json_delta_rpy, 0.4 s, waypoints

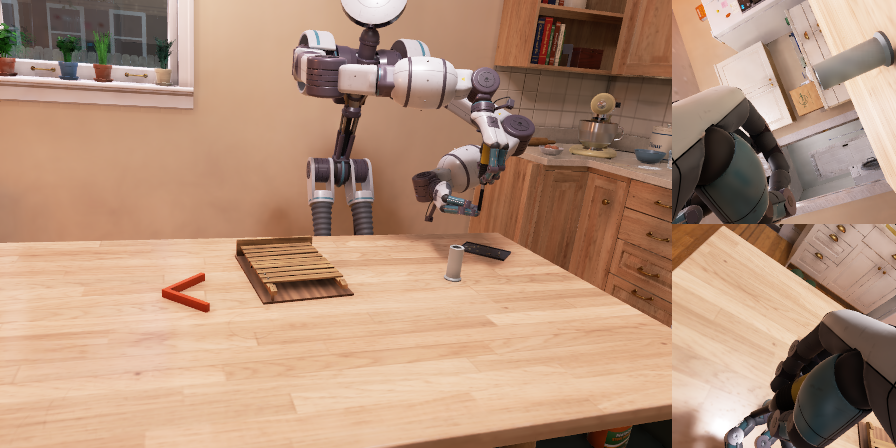R 781 135 277, -13 -4 -99, 98 -13 -13, 20, tips 22 38 153, 34 78 155, 9 80 154. L 785 134 169, 77 64 -7, -64 75 -18, 0, tips 24 -50 133, 28 -64 135, 9 -55 82. Base. Camera 2050 -702 539, -91 30 -29, 29 96 8

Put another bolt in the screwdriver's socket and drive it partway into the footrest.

{"right": {"position": {"x": -1.6, "y": -0.5, "z": -0.1}, "rotation": {"roll": 0.3, "pitch": 0.1, "yaw": 16.2}, "grip": 0.05, "thumb": {"thumb_x": 0.0, "thumb_y": 23.1, "thumb_z": -8.0}, "index": {"index_x": -1.6, "index_y": -9.1, "index_z": -2.7}, "middle": {"middle_x": -0.9, "middle_y": -13.1, "middle_z": -5.1}}, "left": {"position": {"x": -0.8, "y": -0.3, "z": -1.2}, "rotation": {"roll": 0.1, "pitch": 0.1, "yaw": 0.0}, "thumb": {"thumb_x": 0.9, "thumb_y": -4.2, "thumb_z": -1.9}, "index": {"index_x": 1.1, "index_y": 3.5, "index_z": -2.3}, "middle": {"middle_x": 0.0, "middle_y": 0.0, "middle_z": -1.0}}}
